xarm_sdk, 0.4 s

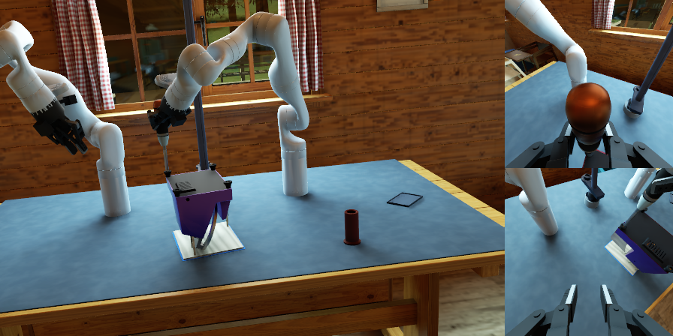R 420 -342 331, -34 35 -88, 54 84 12, 33. L 328 -106 357, -72 -42 -55, -49 87 -1, 35. Camera 1786 22 599, -96 8 -27, 11 99 -8
right.set_servo_cartesian([420.1, -341.8, 331.2, 171.9, -27.9, 151.1])
right.set_gripper_position(332)
left.set_servo_cartesian([327.9, -106.0, 356.5, -179.2, -56.4, -151.0])
left.set_gripper_position(344)

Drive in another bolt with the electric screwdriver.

left.set_servo_cartesian([328.8, -106.0, 369.4, -179.3, -56.2, -150.8])
left.set_gripper_position(14)
